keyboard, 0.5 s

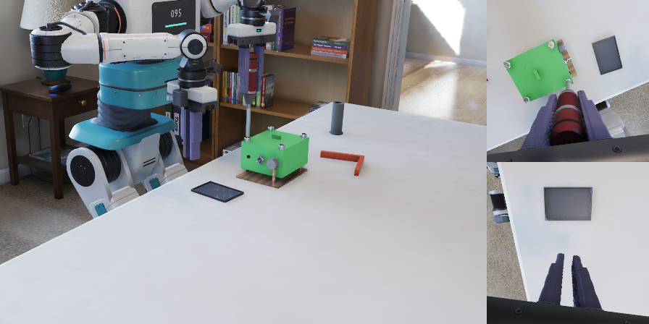R -108 482 1403, 0 100 0, 70 0 -72, 14. L 30 364 1609, 0 100 0, -74 0 -67, 34. Camera 615, 1 34 94, 100 -3 0

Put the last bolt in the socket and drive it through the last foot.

L> a1 f5 w2 x34
